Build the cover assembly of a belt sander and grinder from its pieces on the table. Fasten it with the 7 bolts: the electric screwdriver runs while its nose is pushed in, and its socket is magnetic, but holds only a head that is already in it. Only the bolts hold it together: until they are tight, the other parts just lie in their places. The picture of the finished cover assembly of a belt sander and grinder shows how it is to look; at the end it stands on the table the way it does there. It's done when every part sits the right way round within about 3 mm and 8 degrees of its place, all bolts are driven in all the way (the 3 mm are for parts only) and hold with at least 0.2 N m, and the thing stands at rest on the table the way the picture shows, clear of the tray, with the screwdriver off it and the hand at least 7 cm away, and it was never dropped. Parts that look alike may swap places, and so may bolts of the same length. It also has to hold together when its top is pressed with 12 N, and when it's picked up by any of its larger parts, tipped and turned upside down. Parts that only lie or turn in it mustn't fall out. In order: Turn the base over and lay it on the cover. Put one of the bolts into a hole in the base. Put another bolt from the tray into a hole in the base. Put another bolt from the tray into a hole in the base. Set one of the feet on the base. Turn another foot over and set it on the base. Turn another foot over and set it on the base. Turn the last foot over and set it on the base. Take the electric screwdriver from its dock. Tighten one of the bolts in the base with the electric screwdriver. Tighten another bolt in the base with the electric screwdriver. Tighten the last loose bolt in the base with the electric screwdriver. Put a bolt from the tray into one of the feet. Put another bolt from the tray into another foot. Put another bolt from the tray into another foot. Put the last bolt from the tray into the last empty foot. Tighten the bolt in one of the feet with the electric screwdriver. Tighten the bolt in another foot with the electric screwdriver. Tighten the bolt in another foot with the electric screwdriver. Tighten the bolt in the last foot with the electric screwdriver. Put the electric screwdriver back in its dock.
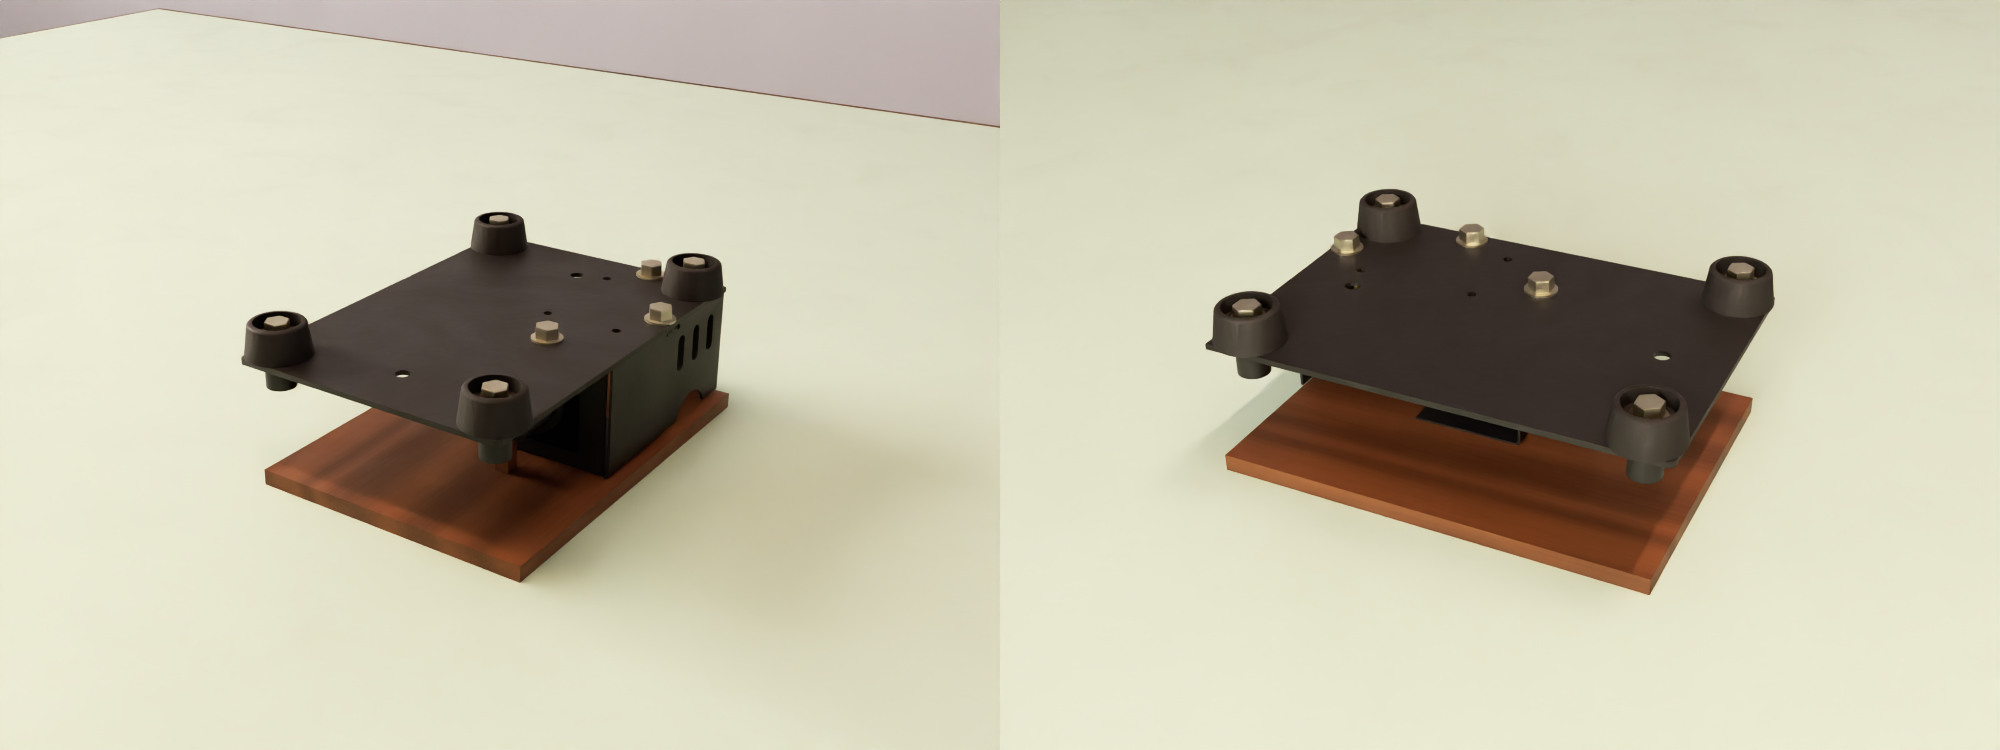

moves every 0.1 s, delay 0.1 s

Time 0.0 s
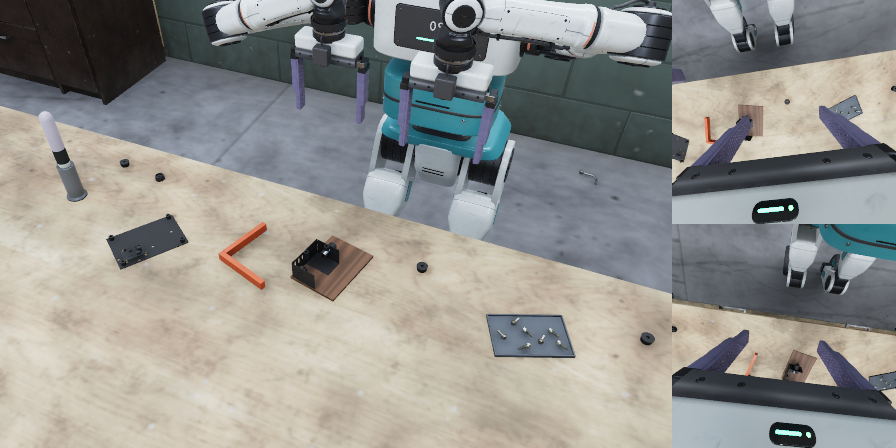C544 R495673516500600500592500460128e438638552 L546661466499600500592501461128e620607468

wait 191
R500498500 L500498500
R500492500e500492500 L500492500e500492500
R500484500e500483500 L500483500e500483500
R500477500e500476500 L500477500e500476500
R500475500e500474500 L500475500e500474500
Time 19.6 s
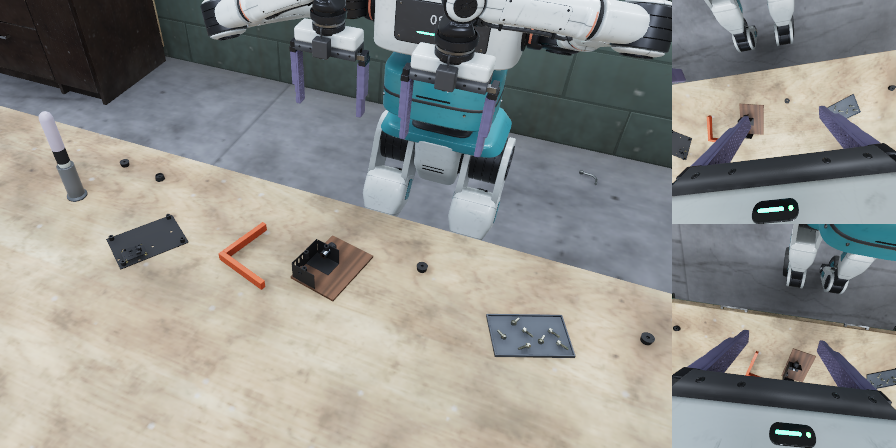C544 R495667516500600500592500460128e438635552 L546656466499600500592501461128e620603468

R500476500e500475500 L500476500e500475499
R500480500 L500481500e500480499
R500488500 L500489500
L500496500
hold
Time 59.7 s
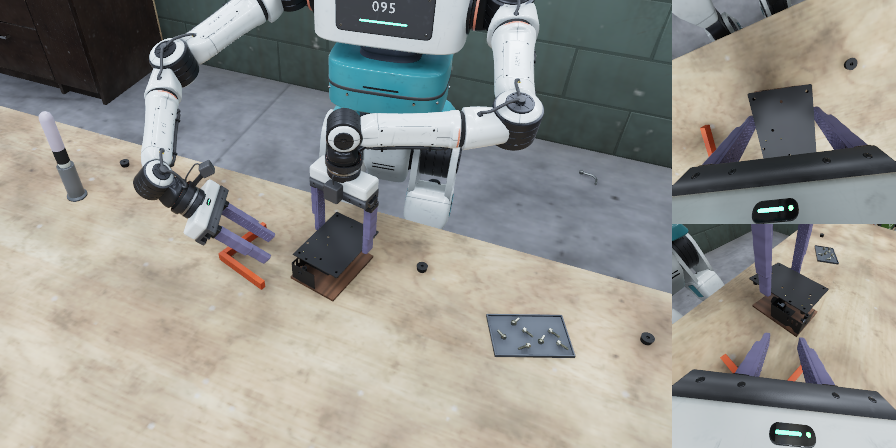C544 R463718460576564496494500400051e411653534 L501714463500600501582501443107e577644466

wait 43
L500500500
L499504500500501499500
L498509499
L498511500
L499510500499500500500
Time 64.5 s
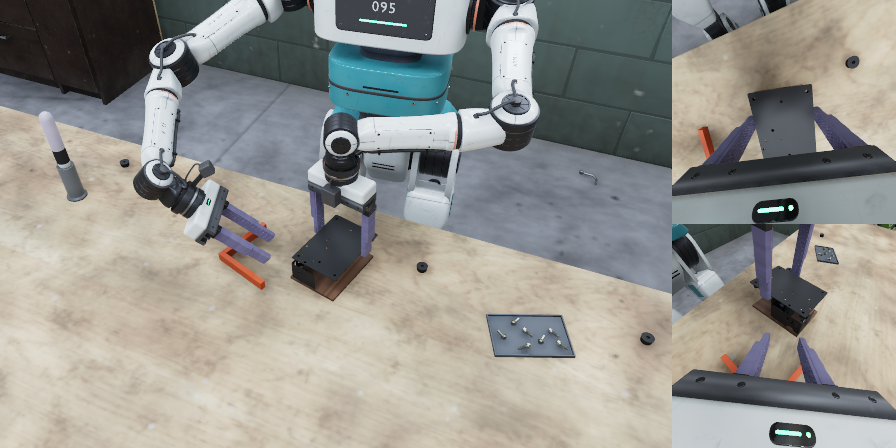C544 R463718460577564496494500400051e411653534 L501717463501600501582500442107e575645466

L499507500
L499505500
L499503500
L499502501
L499501501
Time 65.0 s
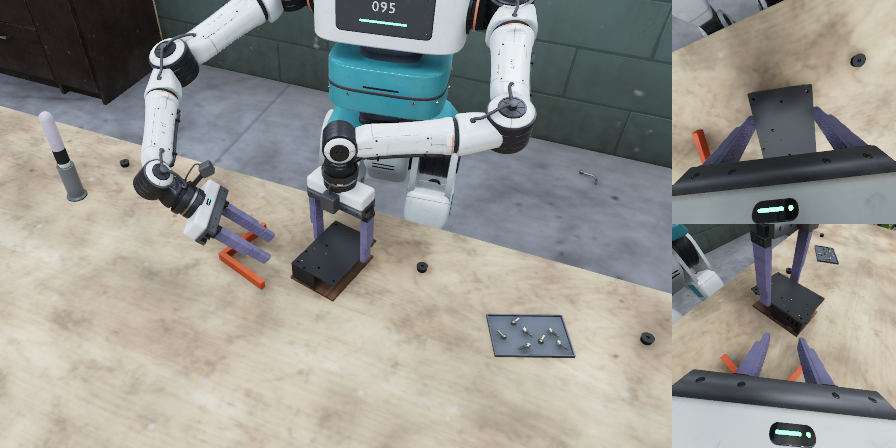C544 R463718460576564496494500400051e411653534 L500721463501600501582499442107e574647467

L500502500
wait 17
L500501500
L500500501
hold
hold
hold
L500501501
hold
L500502501
hold
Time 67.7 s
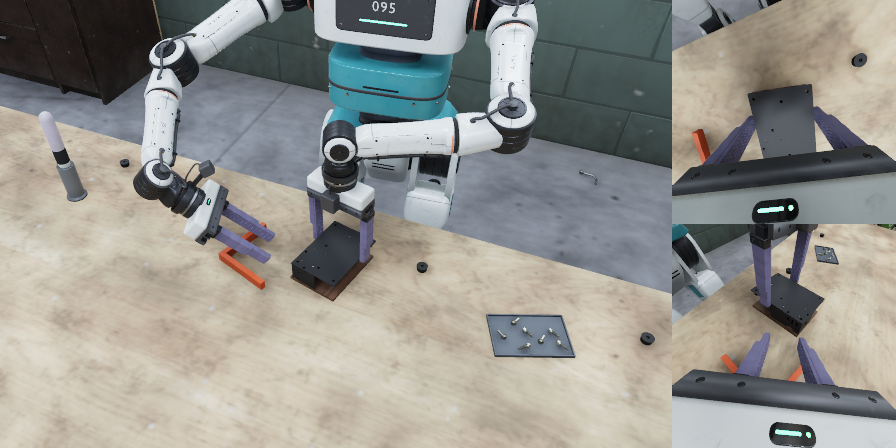C544 R463718460577564496494500400051e411653534 L500721463501600500582499443107e574647467

hold
hold
hold
hold
hold
hold
hold
hold
hold
hold
hold
hold
hold
hold
hold
L500501501
L500500501
hold
hold
hold
L500501500
hold
L500502500
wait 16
L500502500500500500517
hold
hold
hold
hold
hold
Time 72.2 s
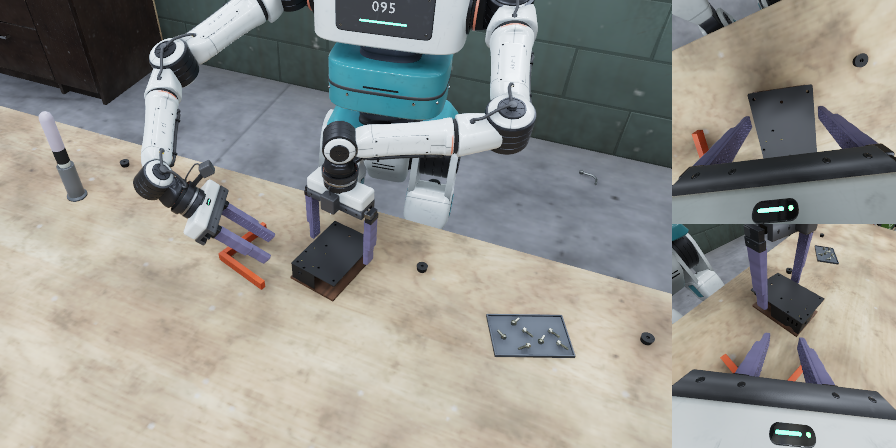C544 R463718460577564496494500400051e411653534 L500721463501600500582499442124e574647467

L500499500
L500494500
L500487500
L500483500
L500482500
L500488500
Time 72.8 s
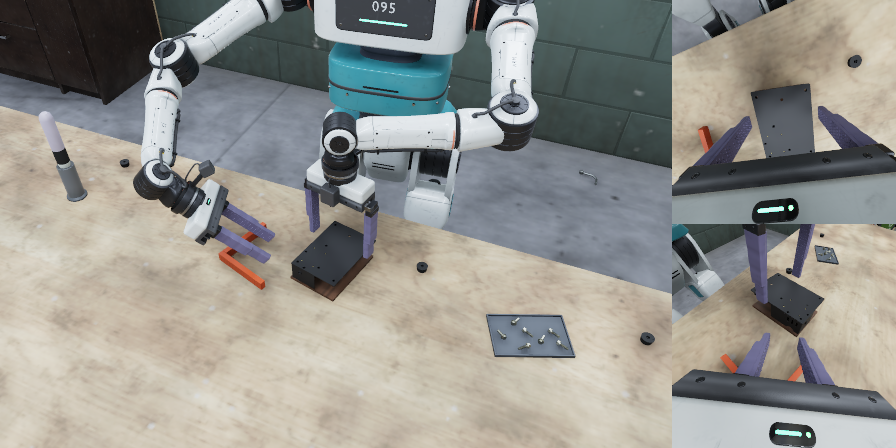C544 R463718460577564496494500400051e411653534 L500717463501600500582499443124e575645466

hold
L500499500
hold
hold
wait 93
R498500501500499500484 L501500499500499500460
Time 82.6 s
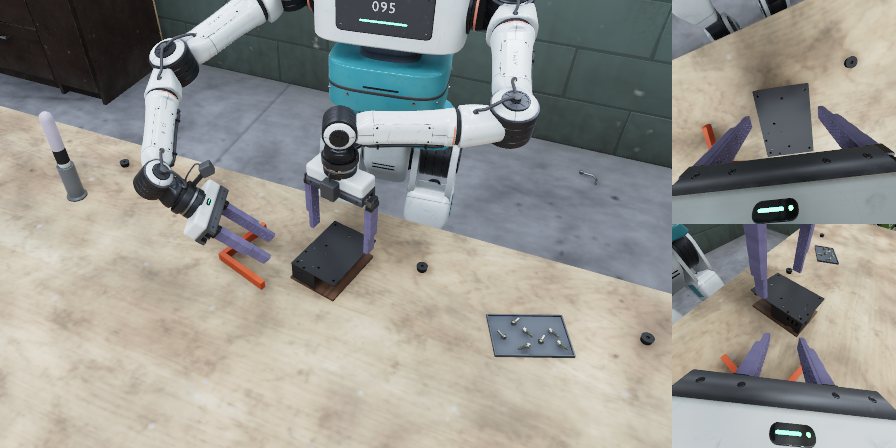C544 R463718460577564496494500400051e411653534 L500713463501600500582499442124e575643466

R493501506500498501500 L505501497500493500460
R487501513499497503500 L510501495500486500460
R477500522498495505500 L515502491500476500500
R469499530497493506500 L519503488500469500460
R464500535497492507500 L523503487500464500460
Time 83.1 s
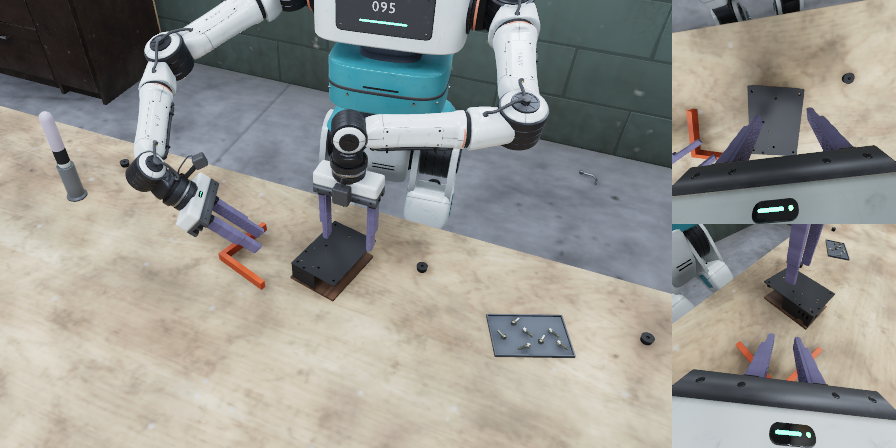C544 R456718467573568499500498400035e408651538 L505714460501600500594499467084e579644465

R463501536497491507500 L524503486499462500460
R462502537498490507500 L524502486499462500460
R462502538498490507500 L524502485500462500460
R462502539498490507500e488486525 L524503485500461500470
R461502540499490507500 L524503486500461500500
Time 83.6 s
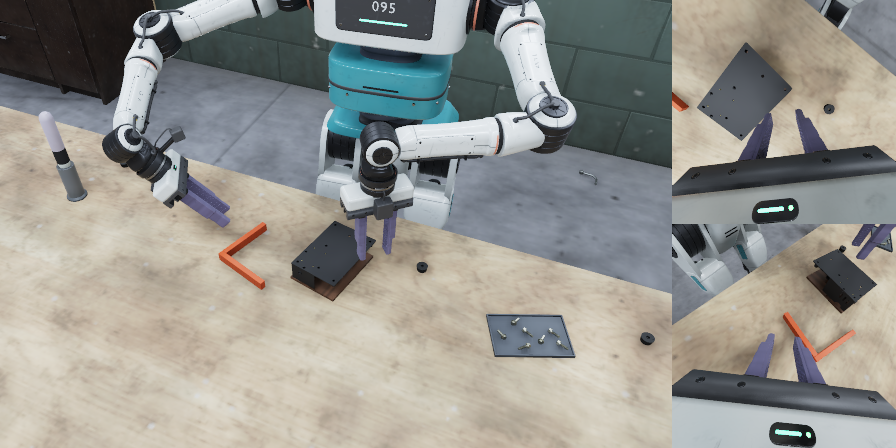C544 R435719487563578506518493402036e399645553 L518715452501600500593499537032e591646466

R462501538499490507500 L524502486500462500500
R463501537499490507500 L524501486500462500500
R463502537499490506500 L524502486500461500500
R463502538500489506500 L525502486499461500500
R462501538500489506500 L524503485499461500500
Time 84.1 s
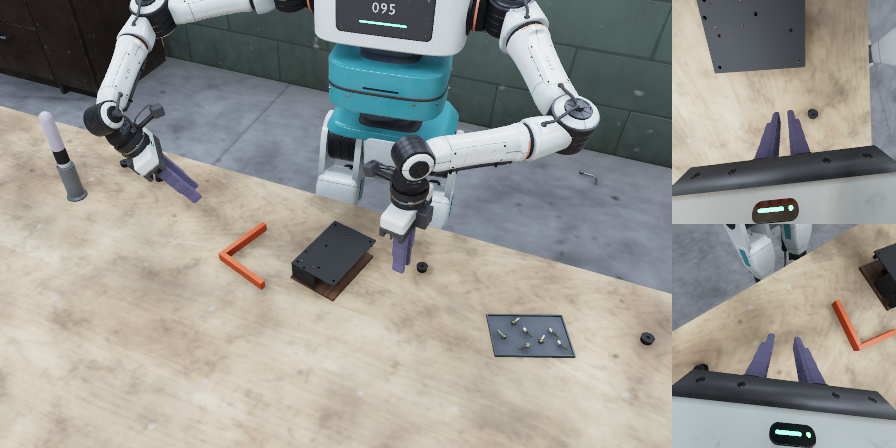C544 R414720508551585514537494407036e395639567 L532717445500600501544499590014e602648467

R461501537500489506500 L524503486500462500500
R460501537500489506500 L524503486500462500500
R462501536500490506500 L524501485500461500500
R466501534501491505500 L525502486500461500500
R473502527501492504500 L525503486500462499500
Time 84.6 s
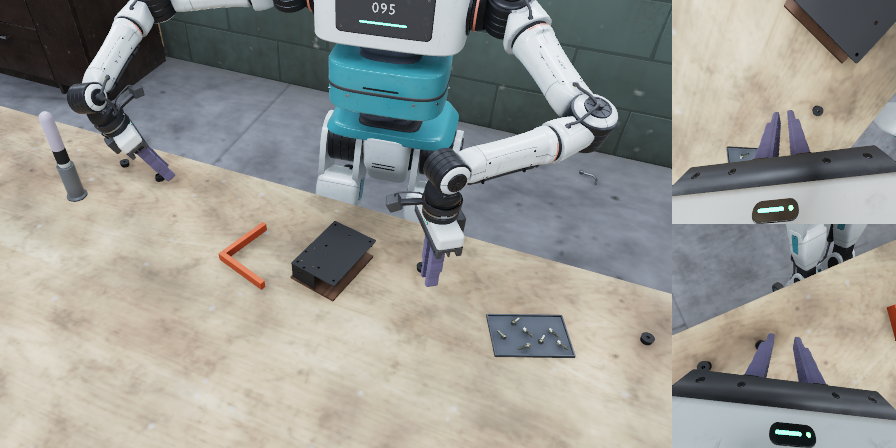C544 R395720526539590522553497415035e394635578 L543718438500600500480499598014e611649470

R484507516501495502500 L524503485500462499500
R494511506 L524502485499461500500
R499509501 L524503485499461500500
L523503485500462500500
L523503486500462500500
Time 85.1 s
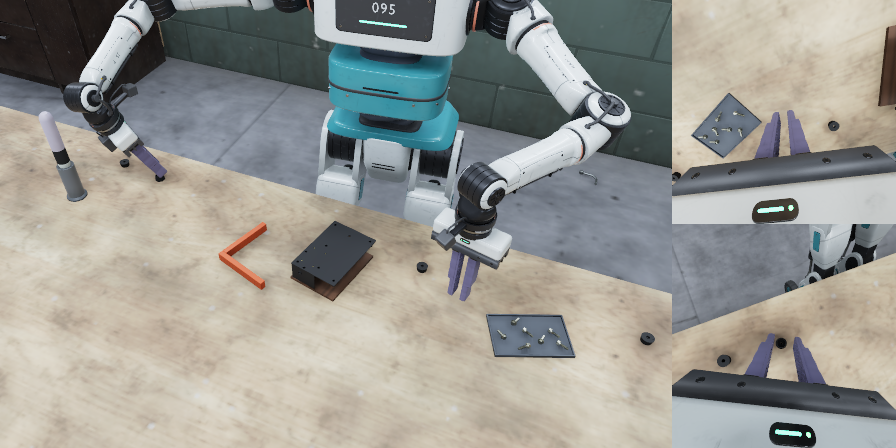C544 R388724534534590526560500420035e394635580 L558719429500600500415500553014e618650473

L524503486500461500500
L525502486500461500500
L524502486500462500500
L522503488500466499500
L518504490499473499500
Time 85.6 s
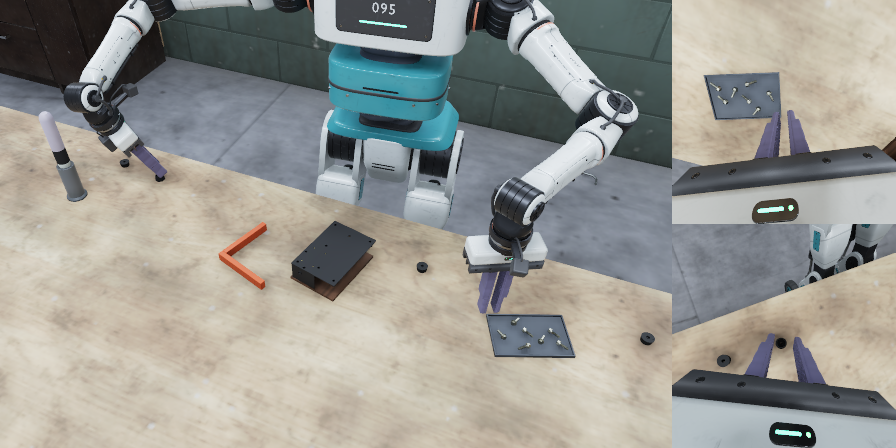C544 R388724534534590526560500420035e394635580 L571721421499600501401499484014e622651476

L511508494499484500500
L505510497500494500500
L501507499
hold
hold
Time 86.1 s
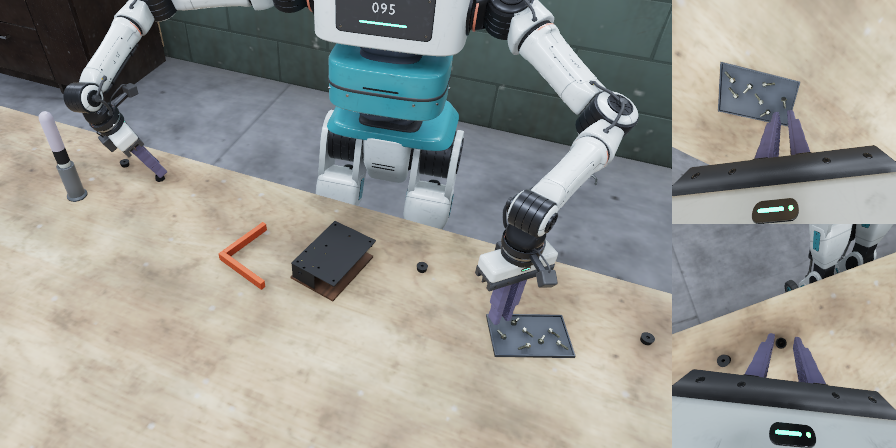C544 R388724534534590526560500420035e394635580 L575724419500600500407500464014e623652477

hold
hold
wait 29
L502501496
L503503489
L505505482500501500500
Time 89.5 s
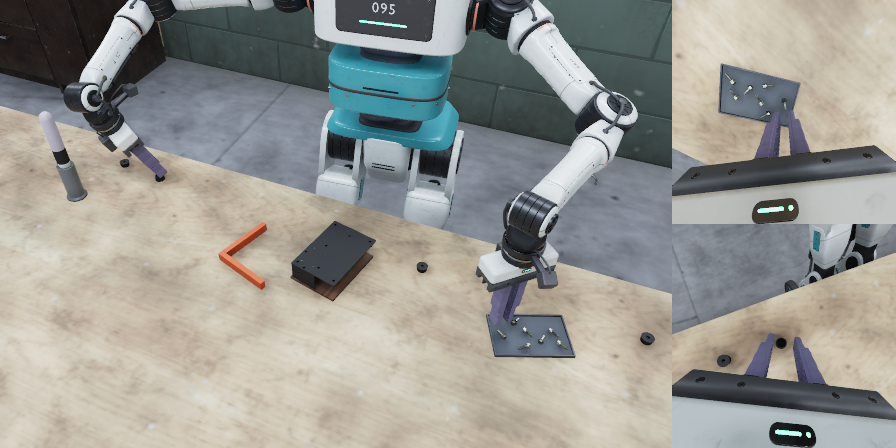C544 R388724534534590525560500420035e394635580 L576724418500600500406500465014e623652476

L507506477
L506507481499501500500
L503509490
L501509496
L500507498
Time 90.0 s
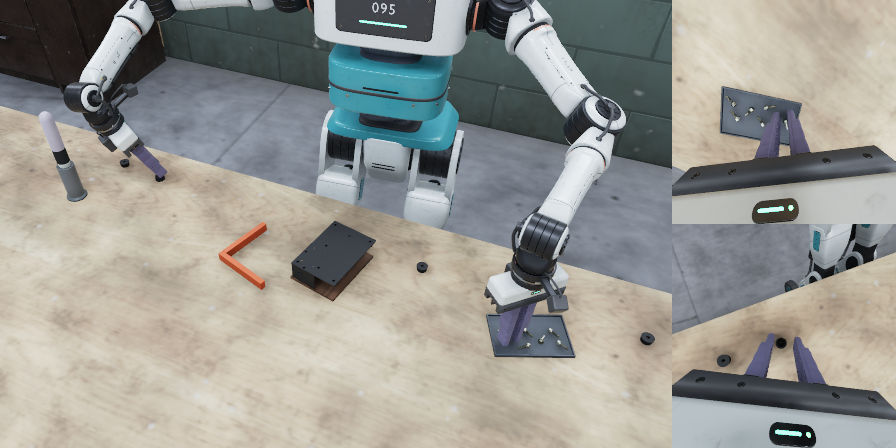C544 R388724534534590526560500420035e394635580 L578728409500600500406500466014e616652474

L499505499
L500503500
L500503500
L500503500
hold
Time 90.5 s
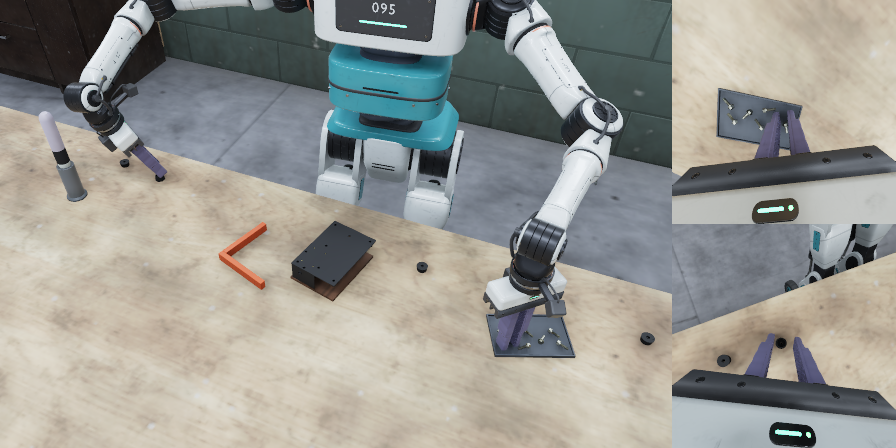C544 R388724534534590525560500420035e394635580 L578731409500600500406500466014e615653473

L500501500500500500495
hold
hold
hold
L499501500500500500495
hold
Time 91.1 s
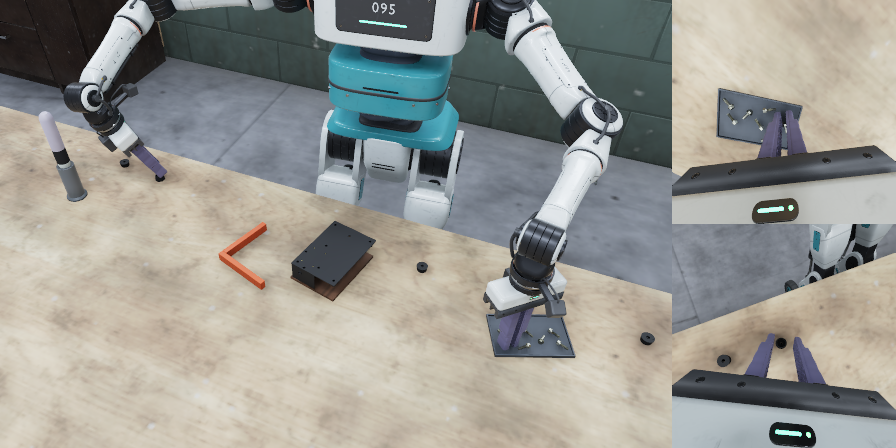C544 R388724534534590525560500420035e394635580 L578731409500600500406500466008e615653473

hold
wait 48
L500500500
L500494500
L498487501500501501500
L492484502501505504500
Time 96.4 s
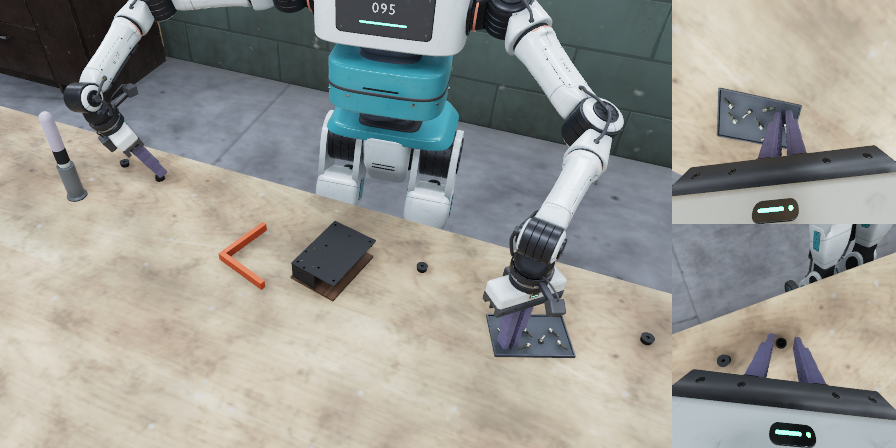C544 R388724534534590526560500420035e394635580 L578730409500600500406500466008e616653473

L483486505502511507500
L472490507501518511500
L463492509500522515500
L459492510500524517500
L458492510499524517500
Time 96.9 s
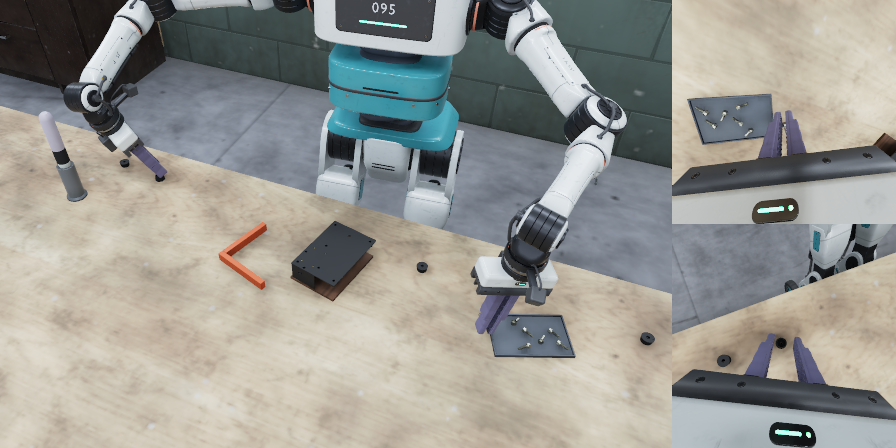C544 R388724534534590526560500420035e394635580 L564723412481598504402481494008e617652474

L458492510497524517500
L459492509495524518500
L459492509493523519500
L459492509492522519500
L459491509491521519500
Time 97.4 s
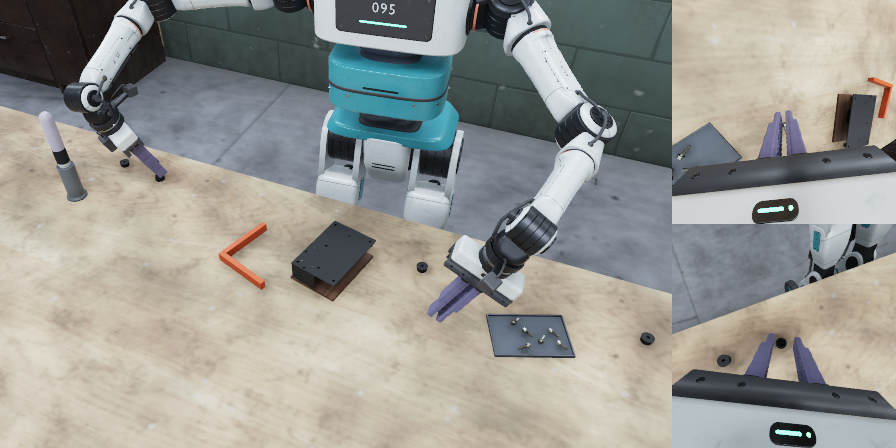C544 R388724534534590526560500420035e394635580 L544719417456589510418455535008e614656474

L460491510490521519500
L460491510489520519500
L459491510488519520500
L460492511486517520500
L460492511485516521500
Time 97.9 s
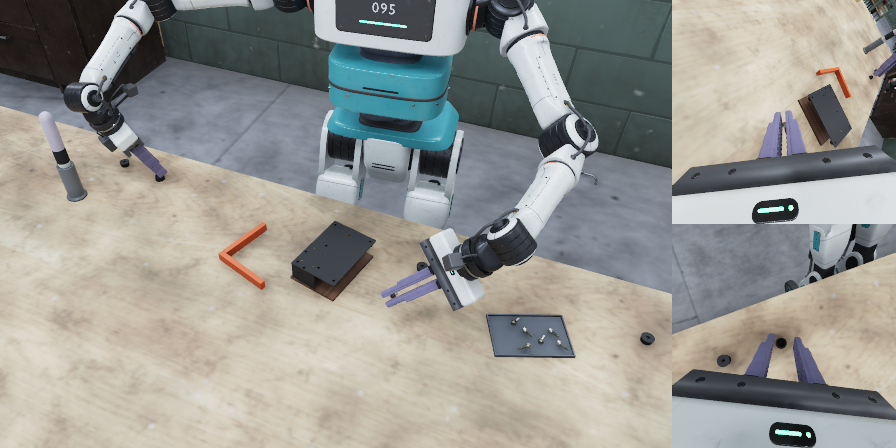C544 R388724534534590526560500420035e394635580 L519713423429569516462443573008e608663475

L461490511484515521500
L462490510483514520500
L462489509482513520500
L462489509482512521500
L462490509481510521500
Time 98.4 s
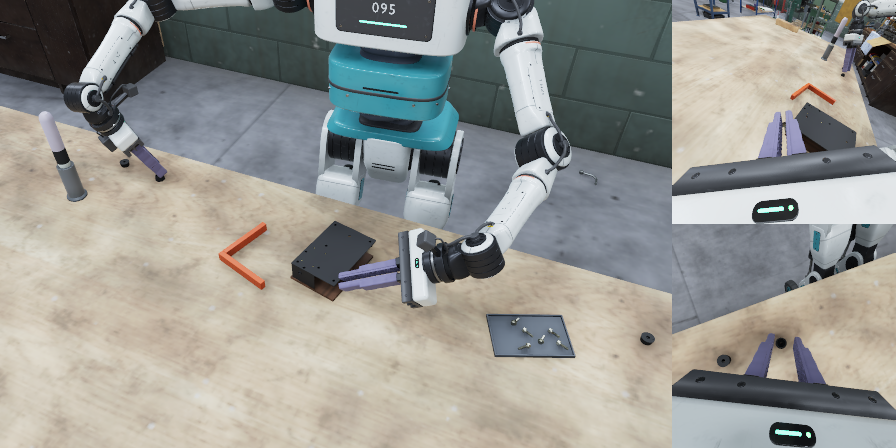C544 R388724534534590526560500420035e394635580 L500708428414547519499461592008e599671478

L463491509481508521500
L467493510483506519500
L473497510485504516500
L484503509491502509500
L494508509497501503500
